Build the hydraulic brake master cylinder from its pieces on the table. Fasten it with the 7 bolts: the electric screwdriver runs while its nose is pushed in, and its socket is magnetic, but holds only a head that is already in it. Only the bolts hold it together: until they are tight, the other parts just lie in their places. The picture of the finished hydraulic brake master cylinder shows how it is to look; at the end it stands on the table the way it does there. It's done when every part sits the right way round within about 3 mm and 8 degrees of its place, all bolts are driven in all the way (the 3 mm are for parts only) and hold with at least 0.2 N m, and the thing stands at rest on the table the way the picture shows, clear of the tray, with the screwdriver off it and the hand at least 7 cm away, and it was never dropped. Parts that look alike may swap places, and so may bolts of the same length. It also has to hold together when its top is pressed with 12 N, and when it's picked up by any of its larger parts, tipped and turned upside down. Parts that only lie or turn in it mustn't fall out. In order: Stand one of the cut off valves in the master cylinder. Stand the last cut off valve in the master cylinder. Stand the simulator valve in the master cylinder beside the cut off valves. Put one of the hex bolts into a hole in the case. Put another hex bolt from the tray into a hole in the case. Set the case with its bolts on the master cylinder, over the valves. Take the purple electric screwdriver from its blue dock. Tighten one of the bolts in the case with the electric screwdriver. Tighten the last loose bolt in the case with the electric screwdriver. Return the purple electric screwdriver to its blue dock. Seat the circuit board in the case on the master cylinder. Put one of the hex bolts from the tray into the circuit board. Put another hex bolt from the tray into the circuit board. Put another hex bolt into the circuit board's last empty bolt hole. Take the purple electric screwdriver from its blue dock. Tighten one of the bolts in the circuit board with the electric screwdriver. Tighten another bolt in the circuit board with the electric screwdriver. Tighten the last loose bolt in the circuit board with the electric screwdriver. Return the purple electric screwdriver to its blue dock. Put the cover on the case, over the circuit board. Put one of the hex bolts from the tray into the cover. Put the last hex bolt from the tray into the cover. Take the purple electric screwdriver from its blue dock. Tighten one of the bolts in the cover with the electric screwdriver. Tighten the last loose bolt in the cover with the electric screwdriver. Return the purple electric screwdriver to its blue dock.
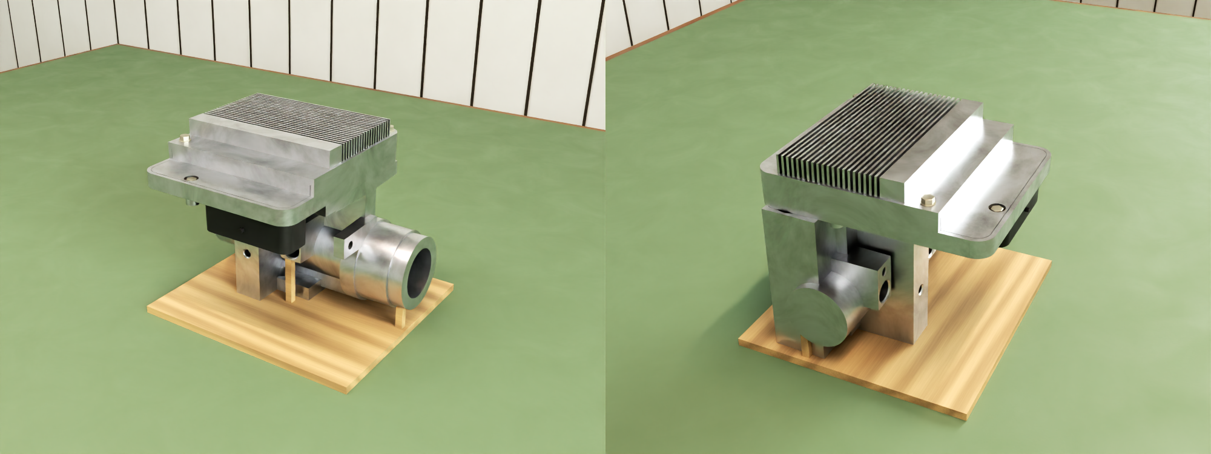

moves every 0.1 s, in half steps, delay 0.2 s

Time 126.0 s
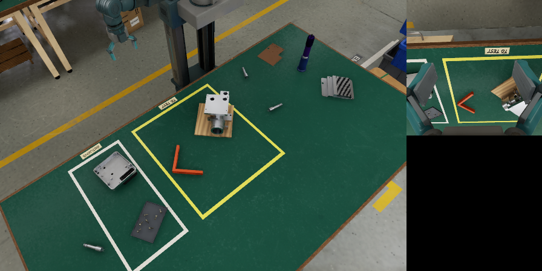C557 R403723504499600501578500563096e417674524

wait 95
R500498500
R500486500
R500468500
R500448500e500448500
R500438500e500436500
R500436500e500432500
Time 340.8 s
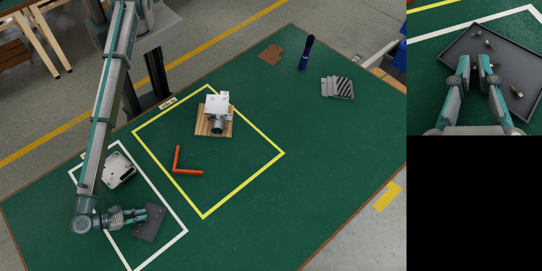C557 R426790346584544531534501406012e382759354

hold
hold
hold
hold
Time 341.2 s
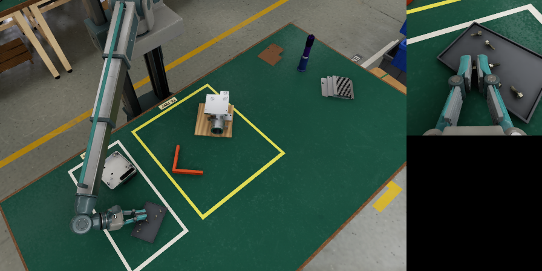C557 R426790346584544531534501406007e382759354

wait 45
R500492498
R500480498
R493466504501504504500
R483456516502508510500
R471456528504516520500
R459462543505524526500
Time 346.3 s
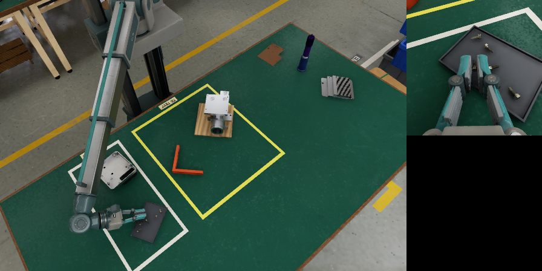C557 R426787346584545530533501406007e381757354

R452474548506528531500
R449480551507530533500
R448482549507530535500
R448484549509532535500
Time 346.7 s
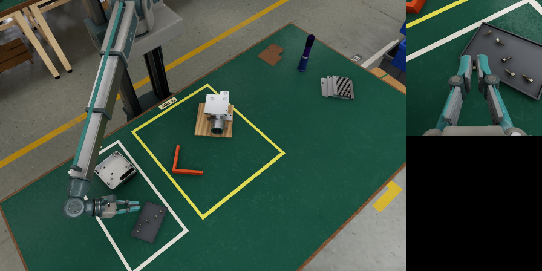C557 R420781353580556521520508402007e378746364

R450480548509532535500
R450478548509532535500
R452480548507530535500
R453482550507530535500
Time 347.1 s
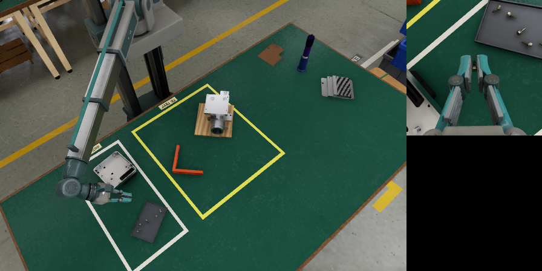C557 R411778361571570511501515401007e376736378

R451482552507530535500
R450486555509530535500
R448490555509530535500
R449494553507530533500
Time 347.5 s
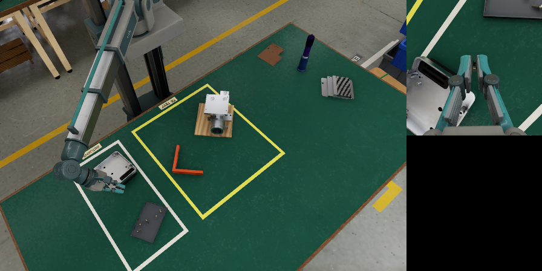C557 R405776368559581504483517403007e376727390

R447496553507530535500
R445498554507530535500
R445502554509530535500
R445506552509530535500
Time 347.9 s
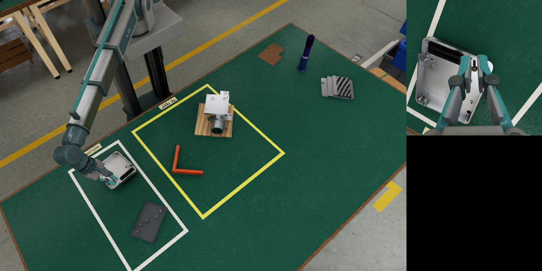C557 R396774378541591499461516409007e377721402

R447510551509530535500
R447510551507530535500
R447512553507532535500
R447516553507532535500
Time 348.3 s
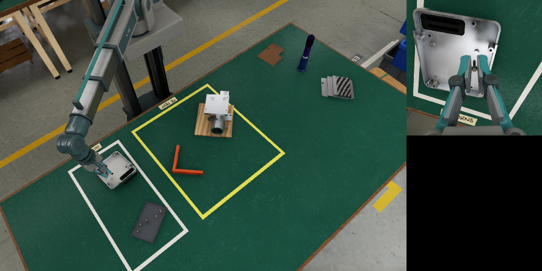C557 R387775386522598498444511418007e379718411

R447520553507530535500
R449522553508530533500
R461526542507524527500
R477530527505516517500
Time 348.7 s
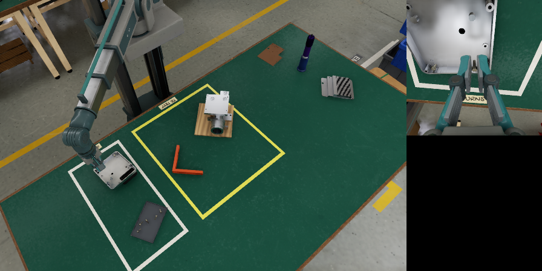C557 R378778395503600500429502429007e381719419

R491526514
R497516505501502504500
hold
hold
